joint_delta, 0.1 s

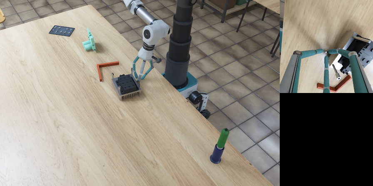R joints 50 -2 -99 86 37 -86 106, 440 187 24, 22 -4 -97, 96 -17 23, 20, tips 0 -19 200, 13 8 198, -12 8 198. Torso joints 484. Base. Camera 1089 1191 1141, -38 -58 -72, -84 54 1

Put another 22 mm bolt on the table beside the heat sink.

R520508522553518452509501t500502499i502501500m498501500 B500500500
